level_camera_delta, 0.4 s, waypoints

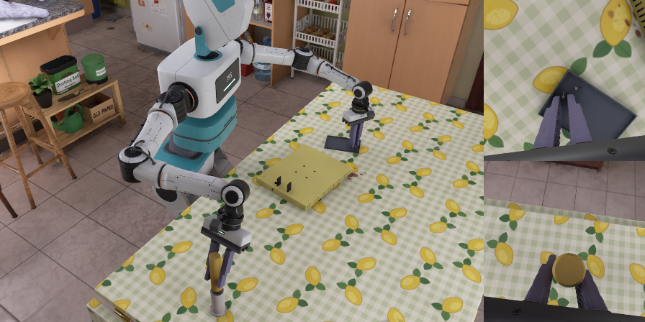R -89 1003 784, -24 92 -32, -81 0 59, 31. L 468 1137 1603, 0 100 0, -90 0 -43, 12. Base. Camera 1153, -1 61 79, 100 2 0

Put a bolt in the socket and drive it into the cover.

R501500500500500499469 L500500501500500500488 B500500500
